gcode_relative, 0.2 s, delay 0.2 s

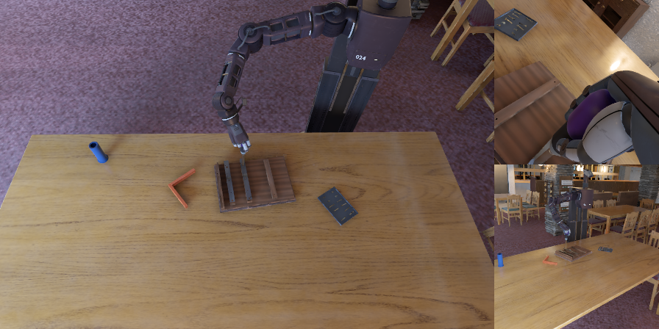R 466 -407 185, -11 14 -98, 78 62 -1, 20, tips 13 23 104, 20 53 104, 5 58 104, -8 36 47, -18 35 43. Base. Camera 1159 -260 1180, -52 -10 -85, -22 98 2

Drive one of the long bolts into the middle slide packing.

G91 G1 X-0.8 Y-0.4 Z-5.3 A0.1 B-0.1 C-0.1 S5.6
